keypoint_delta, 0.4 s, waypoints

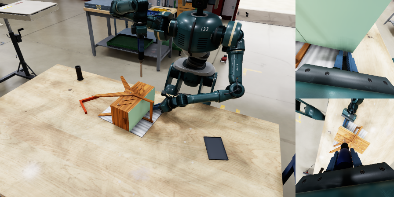R -31 441 1000, 1 100 0, 18 0 -98, 35. L 56 839 999, -70 58 42, 51 0 86, 13. Base. Camera 860, 1 61 79, 100 -1 0

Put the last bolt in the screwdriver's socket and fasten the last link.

R501499500505500466493500532 L501501499499498502499498502 B501500500
